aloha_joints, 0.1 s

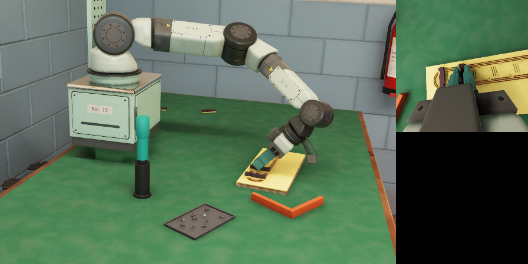R joints -22 90 -56 64 54 97 154, 454 -48 37, -65 9 -75, 12 99 1, 12. Camera 577 -1385 552, -21 93 -31, 97 24 4
[-0.387, 1.571, -0.982, 1.118, 0.949, 1.686, 2.680, 0.13]

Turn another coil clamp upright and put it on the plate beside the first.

[-0.385, 1.575, -0.980, 1.108, 0.949, 1.687, 2.682, 0.09]
